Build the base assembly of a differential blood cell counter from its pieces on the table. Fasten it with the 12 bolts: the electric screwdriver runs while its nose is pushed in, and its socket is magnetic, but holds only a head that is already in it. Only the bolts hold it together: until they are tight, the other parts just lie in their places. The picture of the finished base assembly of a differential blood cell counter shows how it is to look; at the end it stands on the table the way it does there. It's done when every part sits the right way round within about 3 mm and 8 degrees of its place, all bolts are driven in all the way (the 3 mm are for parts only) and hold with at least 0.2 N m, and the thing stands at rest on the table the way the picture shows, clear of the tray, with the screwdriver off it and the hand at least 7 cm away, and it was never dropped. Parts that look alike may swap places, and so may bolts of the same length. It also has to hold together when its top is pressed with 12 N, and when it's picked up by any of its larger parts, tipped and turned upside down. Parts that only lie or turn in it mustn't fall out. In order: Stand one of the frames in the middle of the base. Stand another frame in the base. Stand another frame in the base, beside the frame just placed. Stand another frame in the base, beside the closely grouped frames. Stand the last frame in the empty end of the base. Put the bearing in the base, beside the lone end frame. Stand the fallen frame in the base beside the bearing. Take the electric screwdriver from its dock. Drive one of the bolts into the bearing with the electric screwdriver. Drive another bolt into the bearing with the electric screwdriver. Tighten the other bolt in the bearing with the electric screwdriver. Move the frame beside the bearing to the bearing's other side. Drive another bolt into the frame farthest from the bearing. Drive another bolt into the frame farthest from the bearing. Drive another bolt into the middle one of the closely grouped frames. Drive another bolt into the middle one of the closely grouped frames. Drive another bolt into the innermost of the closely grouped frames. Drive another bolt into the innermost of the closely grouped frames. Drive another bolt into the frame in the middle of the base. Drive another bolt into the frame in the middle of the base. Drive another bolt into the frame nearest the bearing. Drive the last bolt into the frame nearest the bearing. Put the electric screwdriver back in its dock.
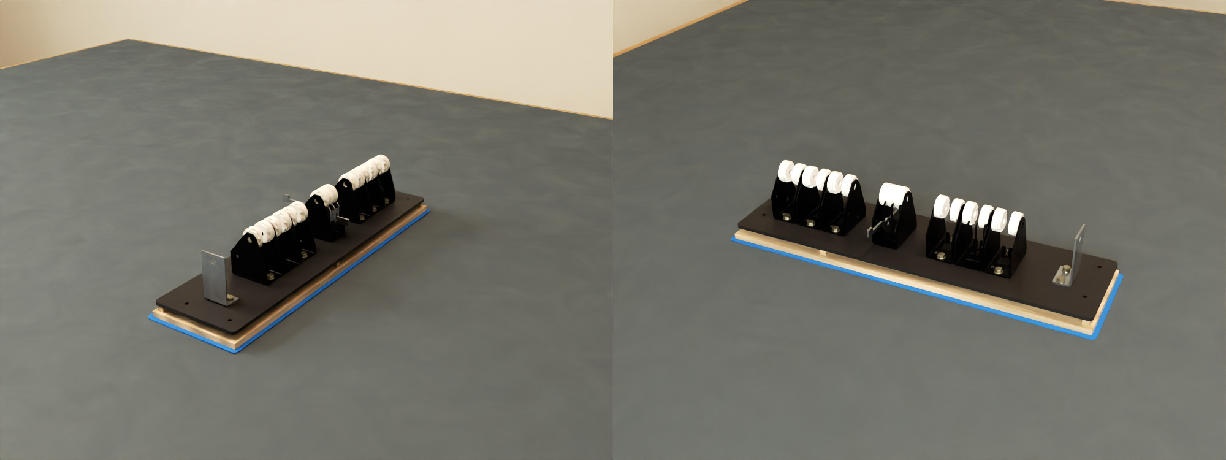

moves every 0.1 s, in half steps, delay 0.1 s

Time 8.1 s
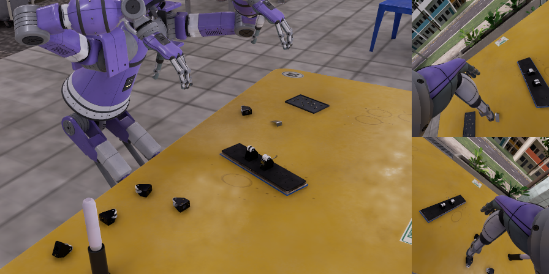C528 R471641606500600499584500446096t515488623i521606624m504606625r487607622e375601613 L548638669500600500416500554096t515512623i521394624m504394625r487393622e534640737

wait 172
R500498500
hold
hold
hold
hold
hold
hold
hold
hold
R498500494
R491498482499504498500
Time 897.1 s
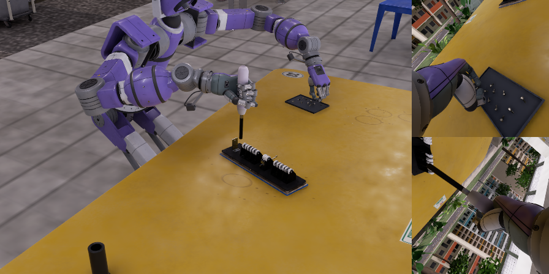C528 R528649581553506416584506554000t535565602i520541565m506540564r490538559e411658616 L601718727500600500454500589001t517465607i519441608m506457575r490460566e551657811

L492500502500446500500
L497502503499462498500
L499504502500480500500
hold
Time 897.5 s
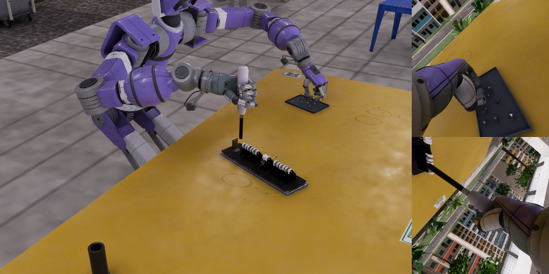C528 R528649581553506416584506554000t535565602i520541565m506540564r490538559e411658616 L599718728500600500427500568001t517465607i519441608m506457575r490460566e551656812

Ri501506493 L500500500500498500500
L500500500
hold
hold
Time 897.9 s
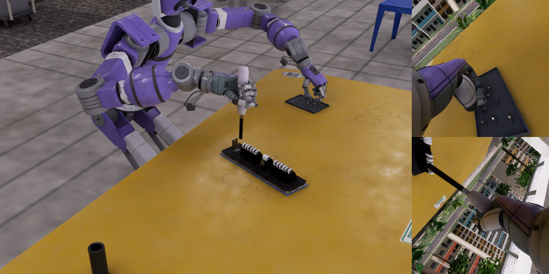C528 R528649581553506416584506554000t535565602i520540564m506540564r490538558e411658616 L599718728500600500426500568001t517465607i519441608m506457575r490460566e551656812

hold
Ri501507494
hold
hold
hold
hold
hold
hold
Rm499507495
hold
Rr500503497
hold
hold
hold
hold
hold
hold
Rm500508495
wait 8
Rr500504497
Rm500508495
hold
hold
L498500499t500501500i499499500
L489506489
L480512481i500499500
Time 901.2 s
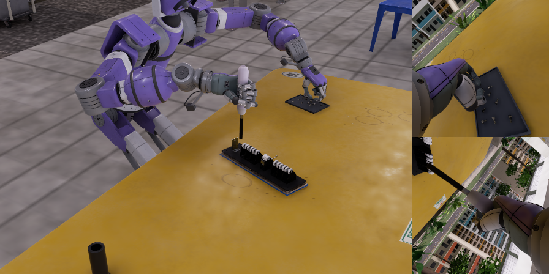C528 R528649581553506416584506554000t535565602i521540564m505540564r490538558e411658616 L599719728500600500426500568002t517466607i518440608m506457575r490460566e551656811

L481520483i500499500
L486522487
L492520494
Ri500507495 L498516499
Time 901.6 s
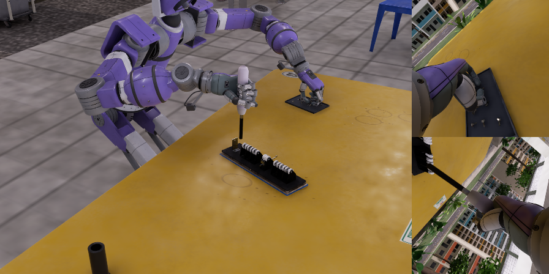C528 R528649581553506416584506554000t535565602i521540564m505540564r490538558e411658616 L595722724500600500426500568003t517466607i518439608m506457575r490460566e551658810

Rr499503497
hold
hold
Ri501507494 Lt501501500
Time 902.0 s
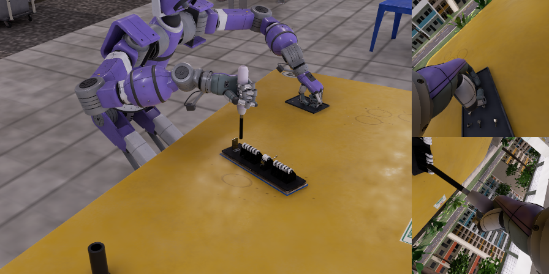C528 R528649581553506416584506554000t535565602i520541565m505540564r490538559e411658616 L595724724500600500426501568003t517466606i518440607m506457575r490460566e551658810

hold
hold
Li499499501
Lt500499500i500501501
Lt500498500i500501500m500500499
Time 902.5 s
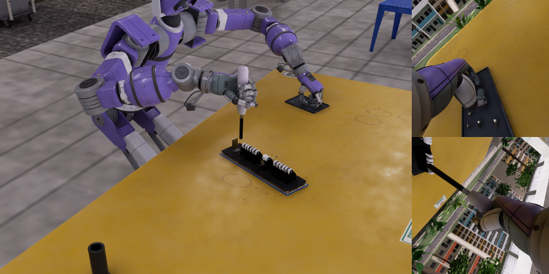C528 R528649581553506416584506554000t535565602i520541565m505540564r490538559e411658616 L595723724501600500426501568003t518466606i518440607m506457575r490460566e551658810

Lt500495498i501504498m500500497r500500497
hold
Rm500507495 L500498500m500500497r500500497
L500502500i500501500m500500497r500500497
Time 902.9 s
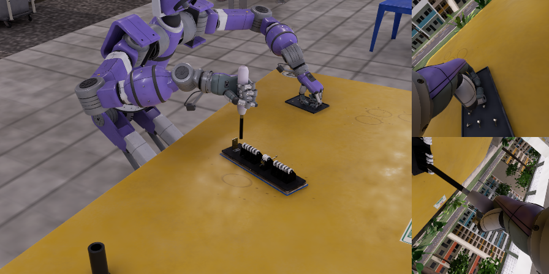C528 R528649581553506416584506554000t535565602i520541565m505540564r490538559e411658616 L595724724500600500426500568000t518462604i519444605m506457571r490460563e551658810

Ri501506493 Lt500499500i500501501m500500497r500500497
L500498500t500499500m500500497r500500497
Lt500499500i500501501m500500497r500499497
Lt500498500i500502500m500500497r500499497
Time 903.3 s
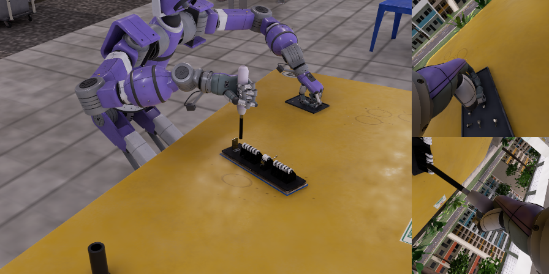C528 R528649581553506416584506554000t535565602i521540564m506540564r490538558e411658616 L595724724500600500426500568000t518461604i519445606m506457567r490459559e551658810

Lt500498500m500500497
Rr500504497 Lm500500497r500499498
Lt500502501i500498501m500499498
Lt499503502m500499502r500500502
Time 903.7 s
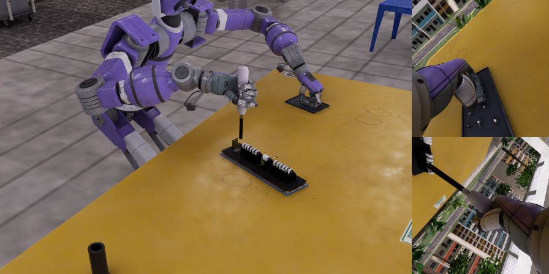C528 R528649581553506416584506554000t535565602i521540564m506540564r490538558e411658616 L595724724500600500426500568000t518461605i519445607m507456564r490458556e551658810

Li499497502m500500505r500501505
Lt499503501i499498501m500500506r500501505
L501502502t500502500i499498501m500500506r500501506
L501504502t500499500i500500501m500500503r500501505
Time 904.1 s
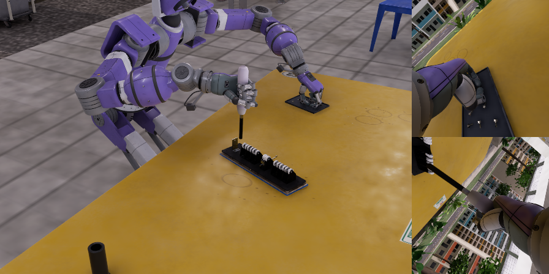C528 R528649581553506416584506554000t535565602i521540564m506540564r490538558e411658616 L595723724500600500426501568000t517464606i518443607m507456571r490460563e551658810

Lm500500502
Ri500507494 Li500502500m500500503r500500502
Lt500496500i500505500
hold
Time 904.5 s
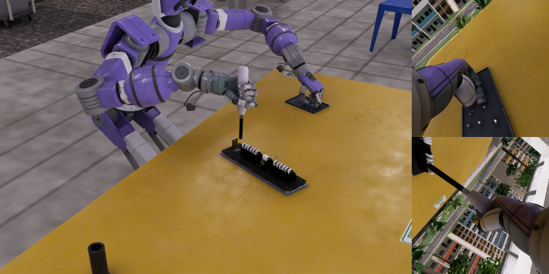C528 R528649581553506416584506554000t535565602i520541564m506540564r490538558e411658616 L596723724501600500426501568000t517460606i519446607m507457574r490460566e551658810

Lt500496500i500504500
Ri501507494 Lt500500499i500501500
Lt501498498i501503498m500500498r500500498
Lm500500497r500500497
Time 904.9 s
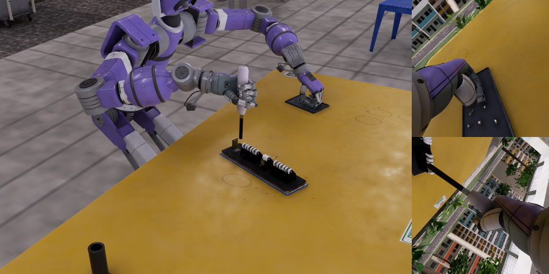C528 R528649581553506416584506554000t535565602i520541565m506540564r490538558e411658616 L596723724501600500426501568000t517460606i519447608m507456574r490460566e551658810

Lt501497498i501503498m500500497
Lt500496498i500504498m500500497r500500497
Lm500500497r500500497
Lm500500497
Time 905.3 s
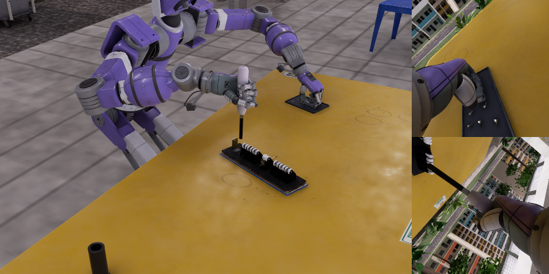C528 R528649581553506416584506554000t535565602i520541565m506540564r490538558e411658616 L595723724500600500426501568000t518460606i519447607m507456569r490460561e551658810

Li501504498m500500497r500500497
Lm500500497
Lm500500497r500499497
Lm500500497
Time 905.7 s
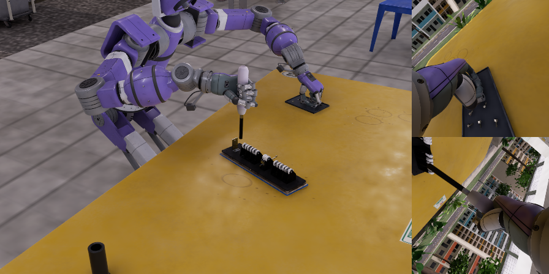C528 R528649581553506416584506554000t535565602i520541565m506540564r490538558e411658616 L596723724501600500426501568000t518460606i519447607m507456566r490459559e551658810

Lr500499498
Lm500499498r500499498
hold
Lr500499499
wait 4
Rr499503496
hold
R501500502 L498500501
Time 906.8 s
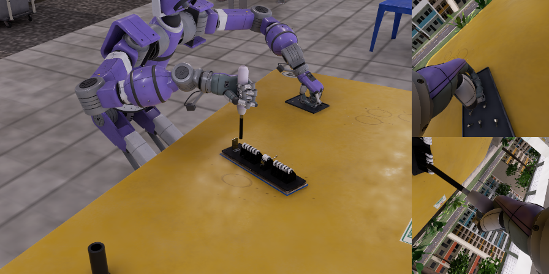C528 R528649581553506416584506554000t535565602i520541565m506540564r490537558e411658616 L596723724500600500426501568000t518460606i519447607m507455563r490457556e551658810

R507504510505498503500 L495488497502504501500
R515510525510494506500i501507494 L488476493502512501500
R526524543517492508500 L467478478508530498500
R534538557524490510500r500504497 L445490465512550497500
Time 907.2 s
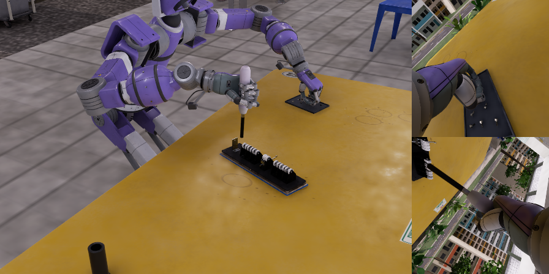C528 R531652585556512418582505557000t535565602i520541565m506540564r490537558e413659616 L592720723501600502433499574000t518460606i519447607m507455563r490457556e552657810

R542550567528486511500 L432496457513564496500
R542550569528484513500e536514496 L430500457513568496500
R543552571528486513500 L428500458511568495500
R545552573530486512500 L426498458507570496500
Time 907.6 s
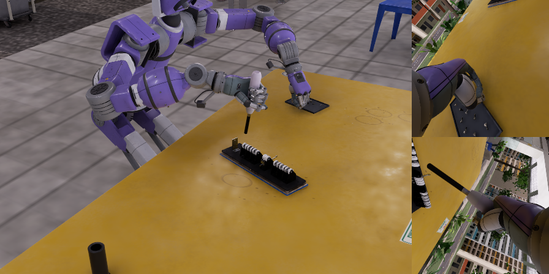C528 R542665602562534430575499566000t535565602i520541565m506540564r490538558e421663615 L576720713509599510480492598000t518460606i519447607m507455563r490457556e554657804

R544556571530484512500e548518499 L429498460503570495500e513496472
R543552567528484513500 L429498460500570494500
R542552567528486513500 L429500460496570493500
R544554571528486513500 L427500460492570494500
